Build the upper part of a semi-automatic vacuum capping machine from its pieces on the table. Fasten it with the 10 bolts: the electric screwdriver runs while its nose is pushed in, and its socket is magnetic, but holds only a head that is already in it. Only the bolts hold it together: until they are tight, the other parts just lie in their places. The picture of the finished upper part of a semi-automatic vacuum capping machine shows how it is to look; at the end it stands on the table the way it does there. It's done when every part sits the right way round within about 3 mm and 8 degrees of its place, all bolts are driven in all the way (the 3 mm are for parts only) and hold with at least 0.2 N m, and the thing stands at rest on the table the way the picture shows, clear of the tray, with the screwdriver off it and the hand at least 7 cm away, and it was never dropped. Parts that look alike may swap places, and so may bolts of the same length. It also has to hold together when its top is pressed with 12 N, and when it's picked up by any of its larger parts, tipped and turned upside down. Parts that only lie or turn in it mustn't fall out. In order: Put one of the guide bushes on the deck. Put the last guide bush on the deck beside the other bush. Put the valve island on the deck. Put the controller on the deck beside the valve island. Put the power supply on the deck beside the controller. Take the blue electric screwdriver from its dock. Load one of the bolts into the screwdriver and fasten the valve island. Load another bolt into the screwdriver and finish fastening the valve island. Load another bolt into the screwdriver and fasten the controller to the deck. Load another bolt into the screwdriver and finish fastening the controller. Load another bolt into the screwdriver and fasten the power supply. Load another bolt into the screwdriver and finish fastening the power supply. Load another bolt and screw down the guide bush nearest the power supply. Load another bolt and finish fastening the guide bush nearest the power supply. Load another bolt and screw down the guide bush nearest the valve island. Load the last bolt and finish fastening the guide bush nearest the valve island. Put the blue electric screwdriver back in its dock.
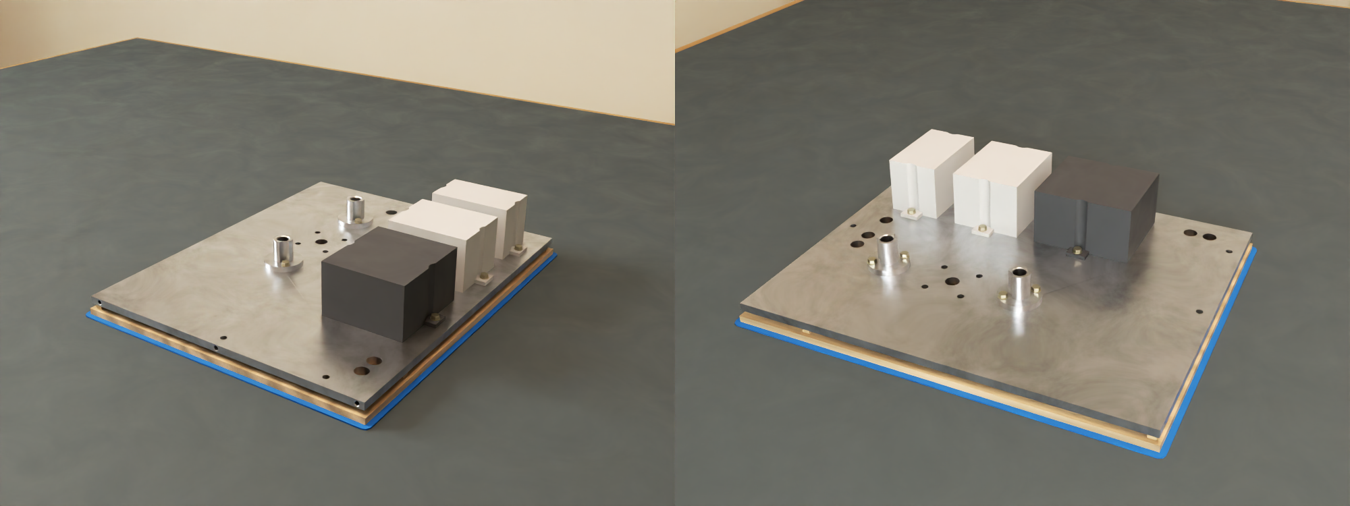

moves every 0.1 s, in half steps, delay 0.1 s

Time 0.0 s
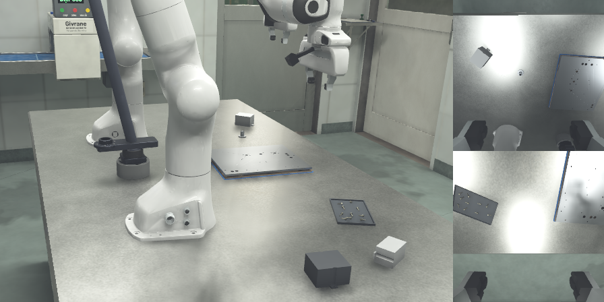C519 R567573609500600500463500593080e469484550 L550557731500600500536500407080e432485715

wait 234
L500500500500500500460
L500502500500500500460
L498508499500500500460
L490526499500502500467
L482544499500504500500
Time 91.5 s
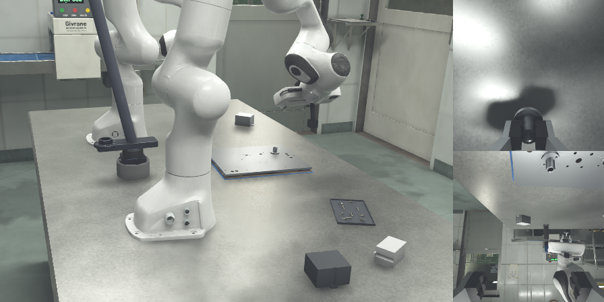C519 R560600664470560575407500463080e509492569 L468623753524586454419491442012e420483717

L576484430490526485500
L576482430490526483500
L578482430491526481500
L579482433491526481500
L577482432488524482500
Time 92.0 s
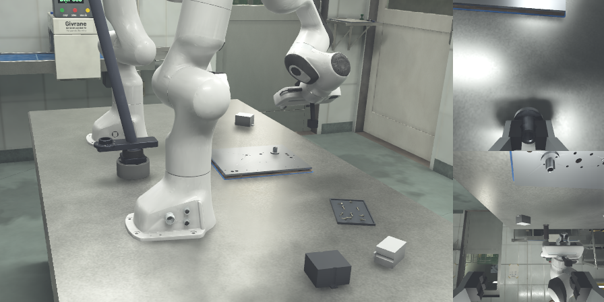C519 R560600664470560575407500463080e509492569 L488619734522579442406500465012e423484716

L577482432488524482500
L579482433489524480500
L579482433489524478500
L577482432489522478500
L577482432489522478500
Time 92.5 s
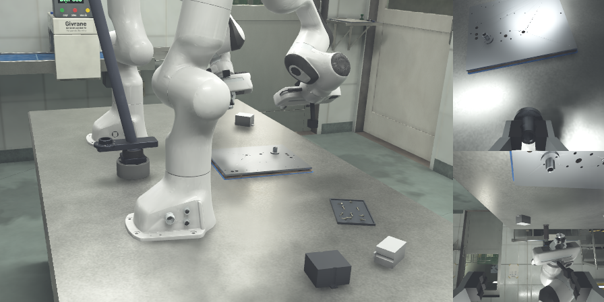C519 R560600664470560575407500463080e509492569 L508614716519569431402515488012e432485718

L579482433489520478500
L579484433488520476500
L579484433488520476500
L577482432488520476500
L579480433490518476500
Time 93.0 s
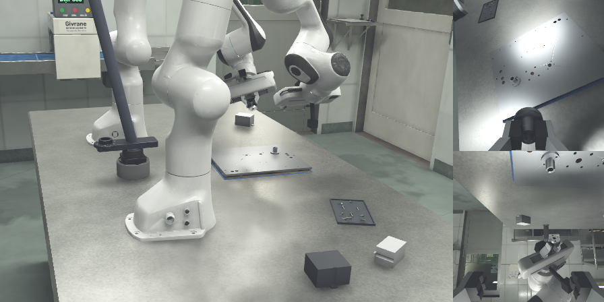C519 R560600664470560575407500463080e509492569 L529610697516559421406534506012e443489722

L579482433488516476500
L579482433488516476500e552530523
L574484436488516476500
L568484444490512476500
L554488455491508481500
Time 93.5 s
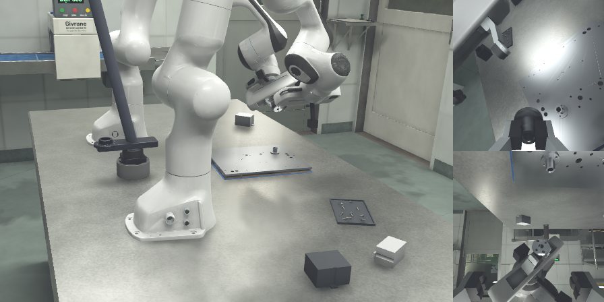C519 R560600664470560575407500463080e509492569 L548605680513548413417554517012e456496726

L535492472495504488500
L518496488497502495500
L509498496
hold
hold
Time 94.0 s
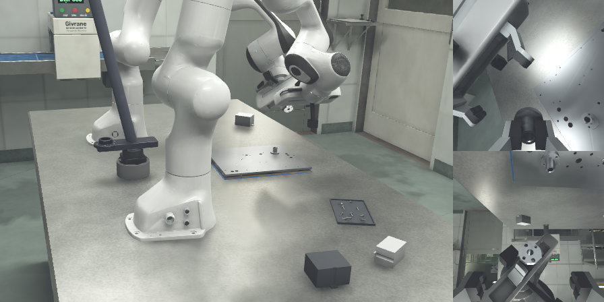C519 R560600664470560575407500463080e509492569 L555604674513544411422560518012e462500727

hold
hold
hold
hold
hold
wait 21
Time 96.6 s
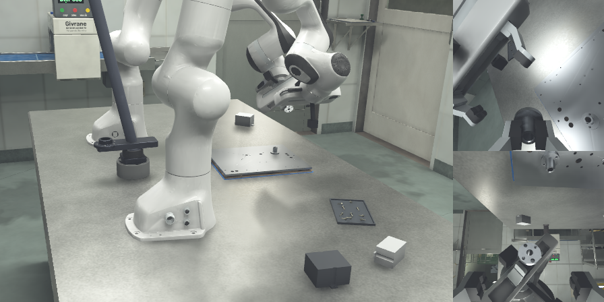C519 R560600664470560575407500463080e509492569 L555603674514544411422560518012e462500728

hold
hold
hold
hold
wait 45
R501498496
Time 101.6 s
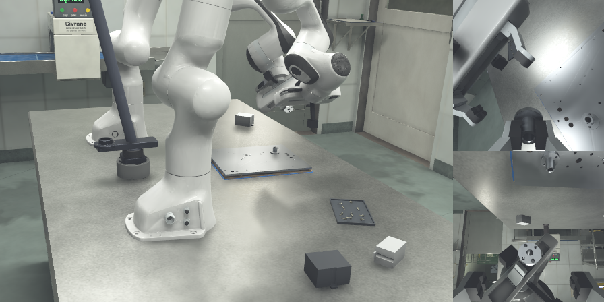C519 R560600664470560575407500463080e509492569 L555603674514544411422560518012e462500728

R504492485
R510488472498500499500
R516490450496502499500
R518496430494502498500
R520502414492500498500
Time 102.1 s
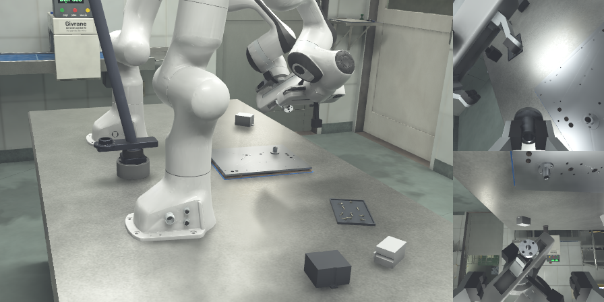C519 R562598656472561574407500464080e506490566 L555603674514544411422560518012e462500728

R520510406490500497500
R521512402490502497500 L500500500501500498500
R521512402490502497500 L496502499503502497500
R521512402488502497500 L488510497513508491500
R521512402488502499500 L481518493523514484500
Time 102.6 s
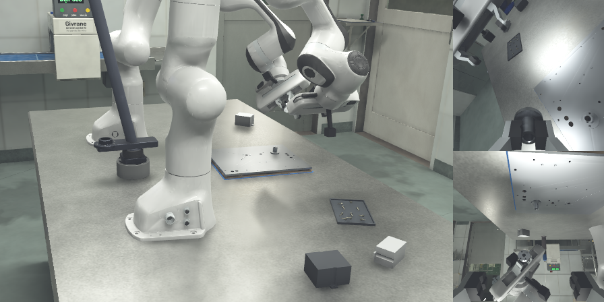C519 R568601628475569568406500466080e501487557 L554604674513547413425562522012e461499727

R523512403488500499500 L472526490533522478500
R523512403488500497500 L466534488541528474500
R521512402488502497500 L462536487543532473500
R522512400488502497500 L462538487542536475500
R524512401488502497500 L461538489542538476500
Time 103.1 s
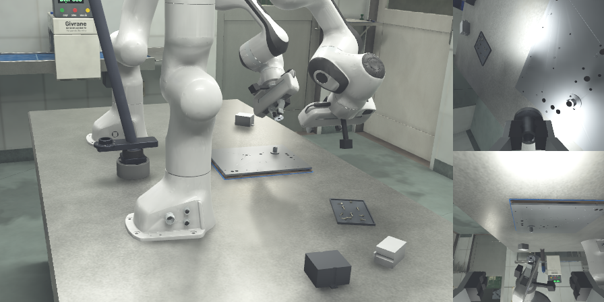C519 R573604604477575562406499467080e499486553 L546612672507569428448564557012e458496721

R522514400490502497500 L460538489543540479500
R521514402490502497500 L460536487543542481500
R519512402488502499500 L460536487540546484500
R515510402488502499500 L461536489539546488500
R509512403488502497500 L461536489538548490500
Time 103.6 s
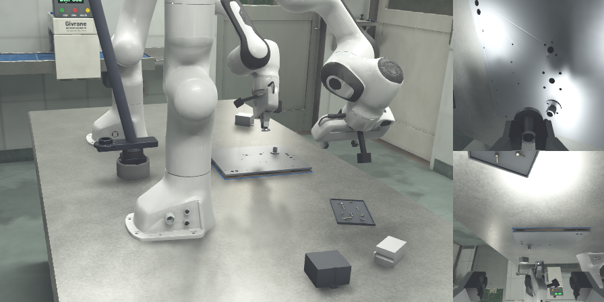C519 R579607578480581555405498469080e500486548 L535622669498591458489541590012e457495713

R496512403488502497500 L461536489537550494500
R485512404488502497500 L461536489536550498500
R480512403488502497500 L461536489535548502500
R476514402488502497500 L463534490532546503500
R474512401488502497500 L471534492526538503500
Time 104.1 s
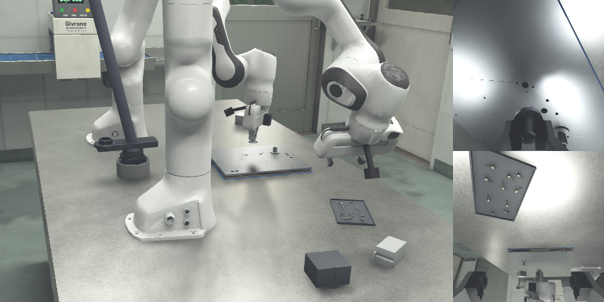C519 R576610552484586548404498471080e498485543 L525632666489599494533509594012e458496705

R476512402488502497500 L481532495517526505500
R473512403488502497500 L488528497510514503500
R473512403488502497500 L494524498504506501500
R476510402488502497500 L498516499
R475512404490502497500 L500508500
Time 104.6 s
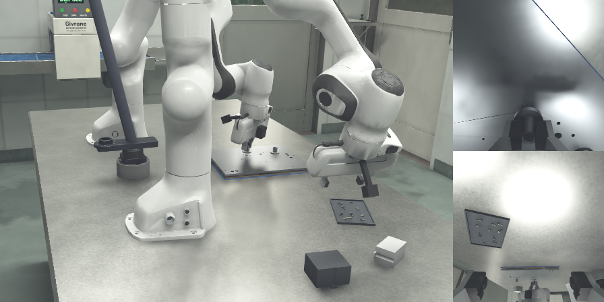C519 R569613525488591540404499473080e495485539 L521639665487599508549499587012e462500700

R475512404490502497500
R474512401488502497500 L500500500
R474512401488502497500
R475512404488504497500
R476514408488504497500
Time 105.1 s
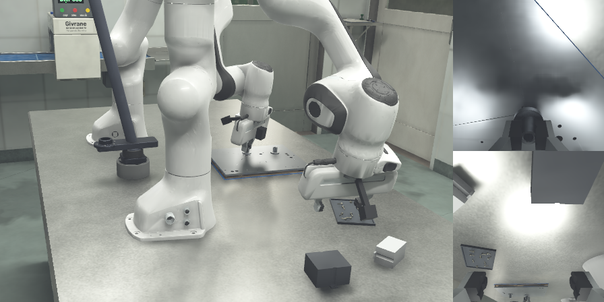C519 R562616499491594532403500474080e497486534 L521640665487599508549500587012e463501700

R476514414488502497500
R481520434
R487522457494500498500
R493520479
R498512493
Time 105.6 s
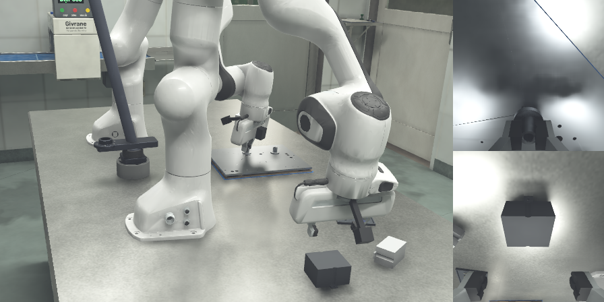C519 R557621482494596526403500476080e502488530 L521640665487599508549500587012e463501700

hold
hold
hold
hold
hold
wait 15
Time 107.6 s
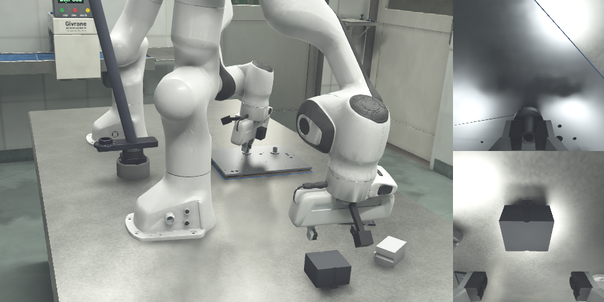C519 R557622481494597525403500476080e504488530 L521640665487599508549500587012e463501700

hold
hold
hold
hold
hold
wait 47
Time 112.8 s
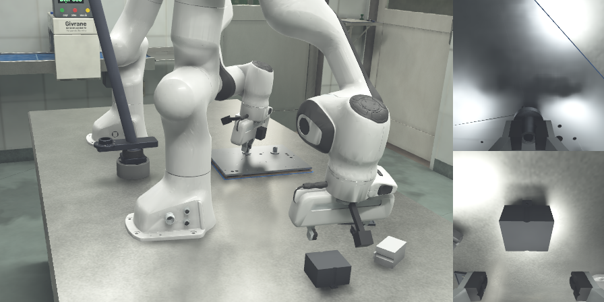C519 R557622481494597525403500476080e504488530 L521640665487599508549500587012e463501700

hold
hold
hold
hold
hold
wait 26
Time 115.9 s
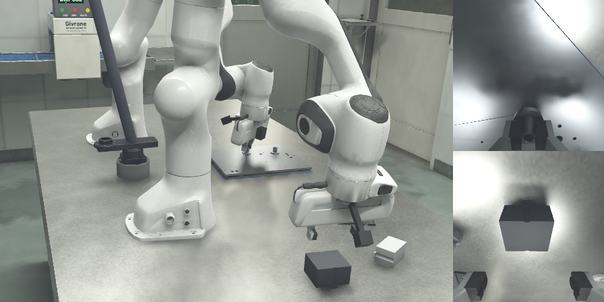C519 R557622481494597525403500476080e504488530 L521640665487599508549500587012e463501700

hold
hold
hold
hold
hold
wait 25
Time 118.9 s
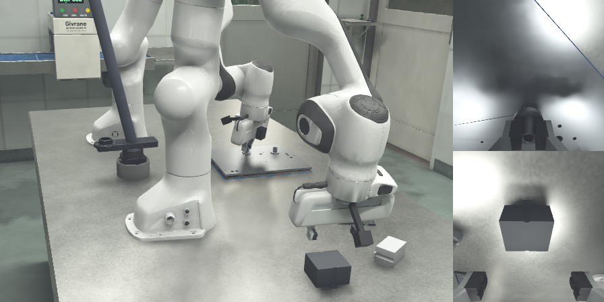C519 R557622481494597525403500476080e504488530 L521640665487599508549500587012e463501700

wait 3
R501498498 L500502500499500498500
L500504500497500497500
R501496498500502500500 L500504500
R501496498 L500504500499500498500
R502498499 L500504500
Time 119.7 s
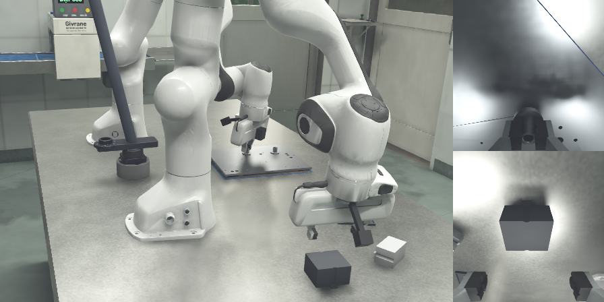C519 R557621481494597525403500477080e503488530 L521641665489599506549500587012e463501700

R502504501
R500506500
L500502500
R500502500
L499502502
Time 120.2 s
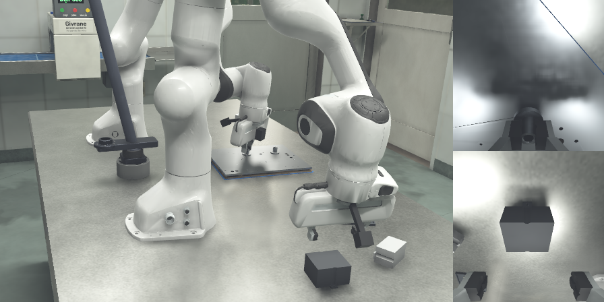C519 R557622481494597525403500476080e504488530 L521641665490599506549500587012e464501700

hold
hold
L500504500
hold
hold
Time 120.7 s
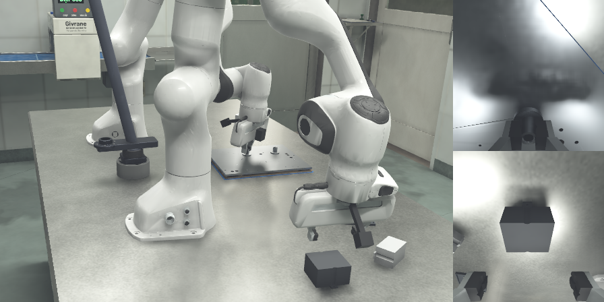C519 R557622481494597525403500476080e504488530 L521642665490599506549500587012e464501700

hold
L500502500
hold
hold
hold
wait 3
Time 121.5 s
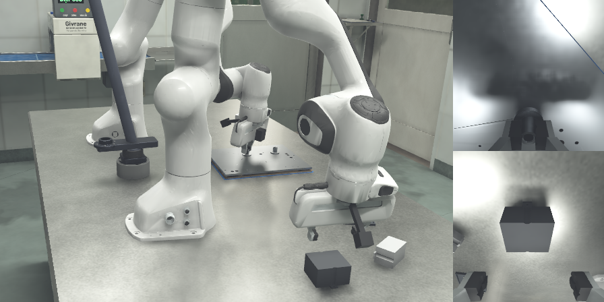C519 R557622481494597525403500476080e504488530 L521642665490599506549500587012e464501700

hold
hold
L500502500
hold
hold
hold
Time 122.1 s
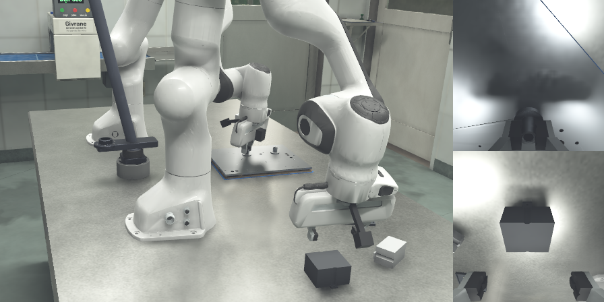C519 R557622481494597525403500476080e504488530 L521642665490599506549500587012e464501700

hold
hold
hold
hold
hold
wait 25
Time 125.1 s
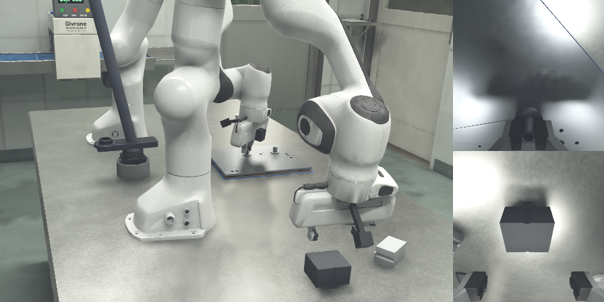C519 R557622481494597525403500476080e504488530 L521642665490599506549500587012e464501700

hold
hold
hold
hold
hold
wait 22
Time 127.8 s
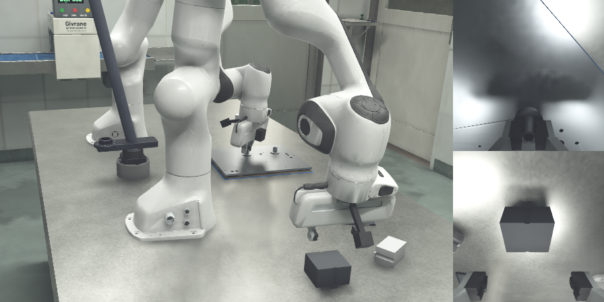C519 R557622481494597525403500476080e504488530 L521642665490599506549500587012e464501700

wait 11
L500502500500500500514
L500502500500500500509
Le498500493
L500500500
hold
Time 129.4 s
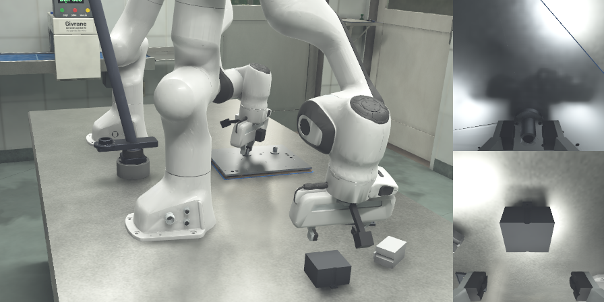C519 R557622481494597525403500476080e504488530 L521642665489599506549500587023e464501699

hold
R499502502 L500498500
hold
R499512502 L502488501
R499524504 L502474499
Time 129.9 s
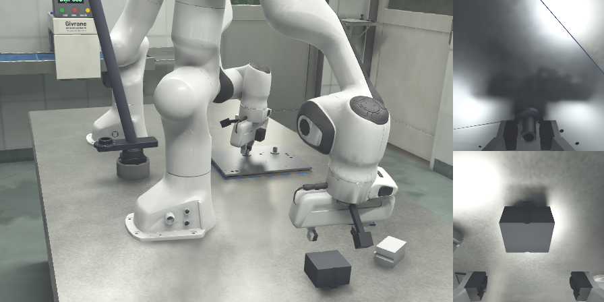C519 R557622481494597525403500476080e504488530 L521642665489599506549500587021e464501699

R498538508 L501454504500496500500
R499548510 L498438514501488498500
R499552510 L491432533501476496500
R499548510 L481438553501464496500
R499542510 L474444570502454494500
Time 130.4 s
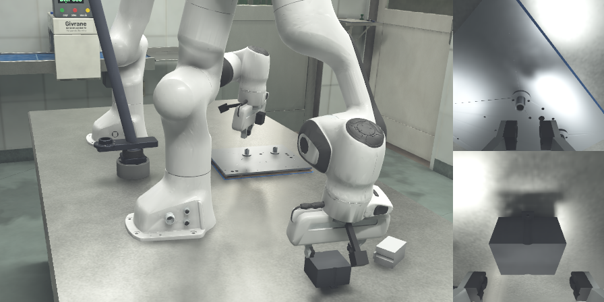C519 R557634483494597525403500476080e513492528 L520627670491599505538499593021e453494702

R497538510 L470448577502448494500
R497532510 L468450583502446494500
R498528508 L466450584500446494500
R498520506 L466448584500446494500
R499510502 L467448582500446494500
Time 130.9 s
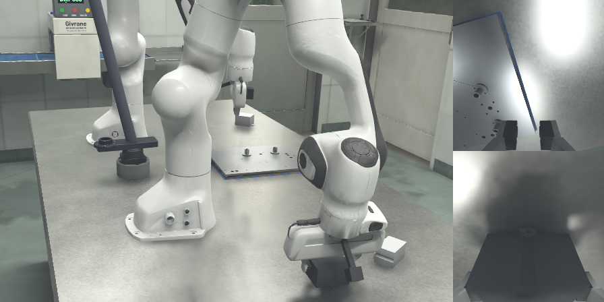C519 R556643486494597525403500476080e521497526 L512613691496600502489498599021e431485708

R500502500500500500460 L470452577499448496500
R499502502500500500460 L473458567499454498500
R499500502500500500460 L479468552501466498500
R499500502500500500490 L487480532501480498500
R500500500500500500490 L494490515
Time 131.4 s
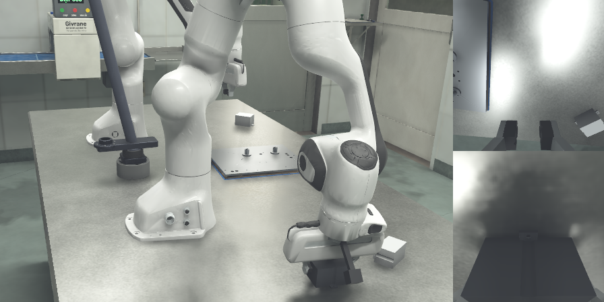C519 R556644486494597525403500477073e522498526 L505602708501600500451500587021e409483711

R500500500500500500490
hold
hold
L500500500
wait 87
L500500500500498500540
L501500498500498500540
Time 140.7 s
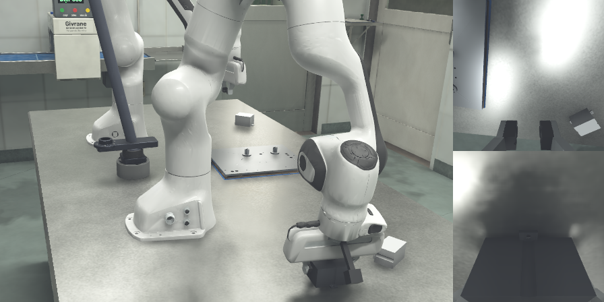C519 R556644486494597525403500477073e522498526 L504602709500600500450500586021e407483711

R499494502 L505498497497494497540
R499482502 L513498489492486492540
R502468507500500500500 L522498481485476487531
R508460523503500503500 L532498474476466483500
R514460546507500506500 L540496470471458479500
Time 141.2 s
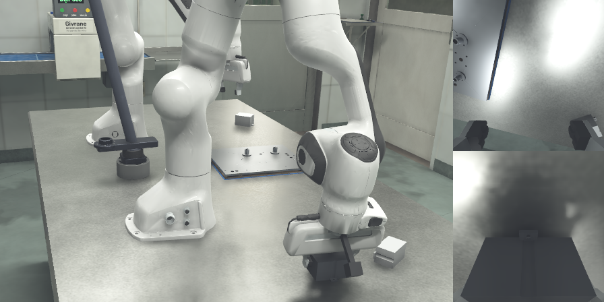C519 R556640487494596526403500477073e519496527 L508601706508599492438511578080e408483712

R522468571510500509500 L543496466466456480500
R526474584514500510500 L543498466464456481500
R527480589513500512500 L540498470465460484500
R526482584513500512500 L537498471466462488500
R528484587514500510500 L538496469463464490500
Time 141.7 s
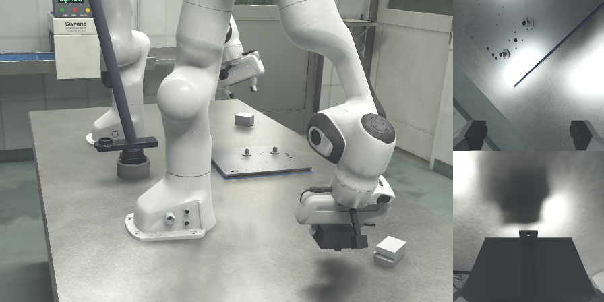C519 R562632508485593535403493477073e513491533 L519600697532590469419543540080e415483715

R528484587514500510500 L535496470461466491500
R529484589513500512500 L538496469458466492500
R530482594515500513500 L540496468454466495500
R529480597515500513500 L543494464449468496500
R529480597515500513500 L544492469447468496500
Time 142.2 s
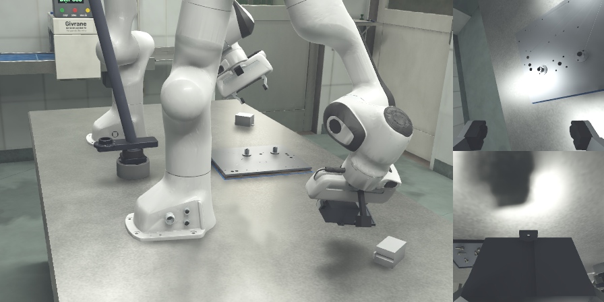C519 R570628532475585545404485476073e514491538 L529599688551571451417555493080e425484713

R529480597515500513500 L542492468445472497500
R531480598515500513500 L542492468444474499500
R531480598515500513500 L542492468444478501500
R531480598515502513500 L540492470441480502500
R526480599515502513500 L540492470439484502500
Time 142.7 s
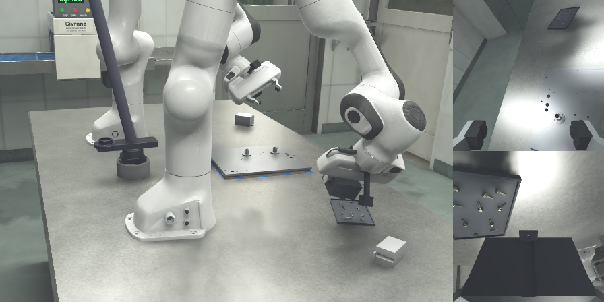C519 R577623559465575555407476473073e518492544 L541597679566542437425540447080e435486710

R518480599515500513500 L540492468439488502500
R506480597517500513500 L540494470443490503500e551522475
R495480598517500513500 L538494469449494504500
R486482600515500513500 L533494470462498502500
R481482603513500514500 L528498475477498502500
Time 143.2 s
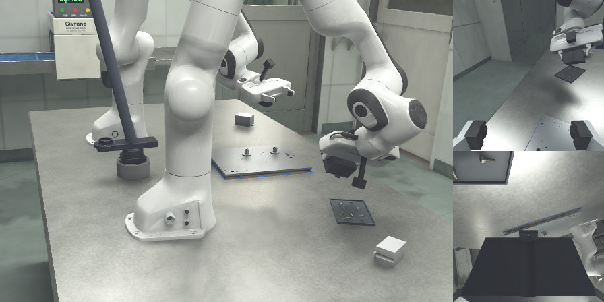C519 R579618585456562565410468470073e522495549 L552595671572511431431506428080e448491704

R478482600515500515500 L518500480487500501500
R478480600515500515500 L510500488
R481478598515500515500
R482478601515500513500 L500500500
R480480600515500513500 L500502500
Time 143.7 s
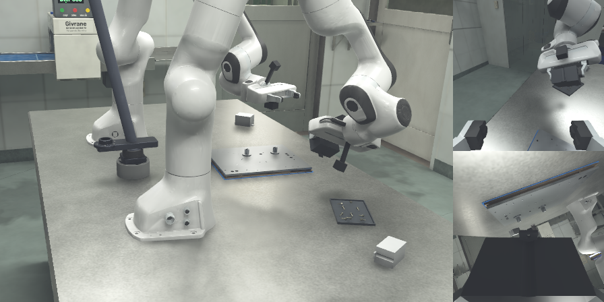C519 R573613613448548571415460465073e524496555 L556595667572505431431500428080e452493702

R480482600515500515500
R480482600515500515500
R480482600515502515500
R480480600513500514500
R480480600513500514500
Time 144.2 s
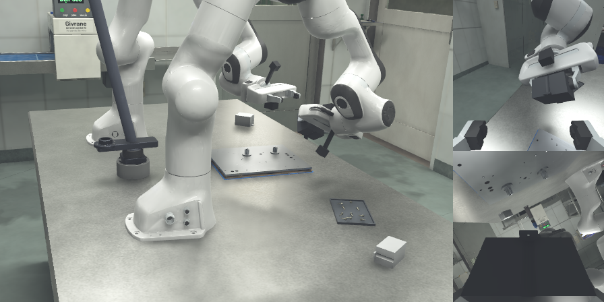C519 R567608640442532575421454459073e528500561 L556595667572505431431500428080e452493702

R480482594513500512500
R483484582511500511500
R490488559510502509500
R495492534
R501498513
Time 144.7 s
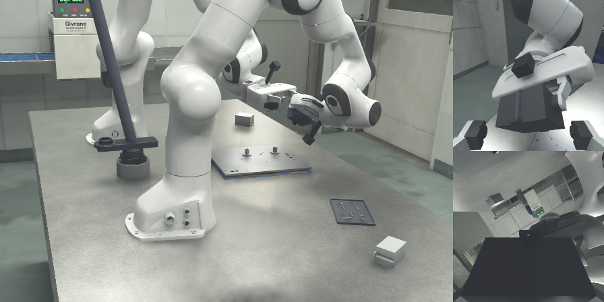C519 R563603661439519577427450454073e532506567 L556595667572505431431500428080e452493702

R501500504502500501500
hold
hold
hold
hold
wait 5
